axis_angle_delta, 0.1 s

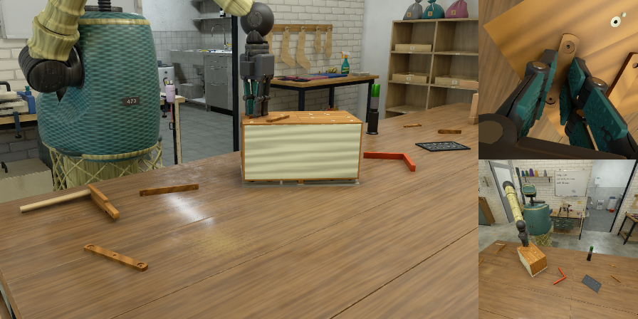R 653 160 190, 0 0 -100, 99 17 0, 15. Base. Camera 1514 -576 387, -75 59 -29, 62 79 -1

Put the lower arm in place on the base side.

position: 0.0 0.0 0.0; gripper: 3.0
